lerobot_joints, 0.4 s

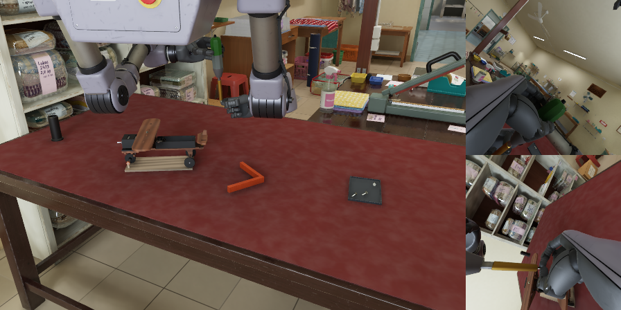R joints 18 1 70 79 -82 15, 484 -27 973, -46 89 -2, 84 43 -33, 0, tips 15 39 108, 21 51 110, 5 44 68, -12 41 60, -27 38 55. L joints 14 -5 102 86 -83 12, 458 -22 1159, -49 -87 -8, -84 50 -22, 27, tips 15 -24 124, 22 -67 125, 5 -67 125, -12 -66 121, -31 -62 109. Torso joints 593. Base. Camera -766 -344 1391, 88 19 -43, 21 -98 -1
{"right_j1.pos": 18.0, "right_j2.pos": 1.3, "right_j3.pos": 70.4, "right_j4.pos": 79.3, "right_j5.pos": -82.0, "right_j6.pos": 15.1, "right_grip.pos": 0, "right_thumb_x.pos": 15.2, "right_thumb_y.pos": 39.2, "right_thumb_z.pos": 108.3, "right_index_x.pos": 21.2, "right_index_y.pos": 50.7, "right_index_z.pos": 109.5, "right_middle_x.pos": 5.0, "right_middle_y.pos": 44.2, "right_middle_z.pos": 67.5, "right_ring_x.pos": -11.6, "right_ring_y.pos": 41.5, "right_ring_z.pos": 60.3, "right_little_x.pos": -27.3, "right_little_y.pos": 38.5, "right_little_z.pos": 54.7, "left_j1.pos": 13.6, "left_j2.pos": -4.5, "left_j3.pos": 101.8, "left_j4.pos": 86.5, "left_j5.pos": -83.2, "left_j6.pos": 12.4, "left_grip.pos": 28, "left_thumb_x.pos": 15.5, "left_thumb_y.pos": -24.4, "left_thumb_z.pos": 124.1, "left_index_x.pos": 22.2, "left_index_y.pos": -66.9, "left_index_z.pos": 125.3, "left_middle_x.pos": 5.0, "left_middle_y.pos": -66.6, "left_middle_z.pos": 125.2, "left_ring_x.pos": -12.5, "left_ring_y.pos": -66.1, "left_ring_z.pos": 121.5, "left_little_x.pos": -31.2, "left_little_y.pos": -62.1, "left_little_z.pos": 109.2, "t1.pos": 592.5, "forward.pos": 0.0, "left.pos": 0.0, "turn_left.pos": 0.0}

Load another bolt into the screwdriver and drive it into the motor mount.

{"right_j1.pos": 18.1, "right_j2.pos": 1.3, "right_j3.pos": 70.2, "right_j4.pos": 79.3, "right_j5.pos": -82.0, "right_j6.pos": 15.0, "right_grip.pos": 0, "right_thumb_x.pos": 16.6, "right_thumb_y.pos": 42.9, "right_thumb_z.pos": 106.6, "right_index_x.pos": 21.2, "right_index_y.pos": 46.8, "right_index_z.pos": 106.4, "right_middle_x.pos": 5.0, "right_middle_y.pos": 44.2, "right_middle_z.pos": 67.6, "right_ring_x.pos": -11.6, "right_ring_y.pos": 41.4, "right_ring_z.pos": 59.9, "right_little_x.pos": -27.6, "right_little_y.pos": 38.6, "right_little_z.pos": 54.3, "left_j1.pos": 13.7, "left_j2.pos": -4.5, "left_j3.pos": 101.9, "left_j4.pos": 86.5, "left_j5.pos": -83.2, "left_j6.pos": 12.5, "left_grip.pos": 13, "left_thumb_x.pos": 20.2, "left_thumb_y.pos": -57.8, "left_thumb_z.pos": 112.0, "left_index_x.pos": 21.3, "left_index_y.pos": -48.1, "left_index_z.pos": 118.5, "left_middle_x.pos": 5.0, "left_middle_y.pos": -57.3, "left_middle_z.pos": 121.8, "left_ring_x.pos": -14.5, "left_ring_y.pos": -63.2, "left_ring_z.pos": 120.7, "left_little_x.pos": -31.4, "left_little_y.pos": -61.9, "left_little_z.pos": 109.2, "t1.pos": 592.6, "forward.pos": 0.0, "left.pos": 0.0, "turn_left.pos": 0.0}
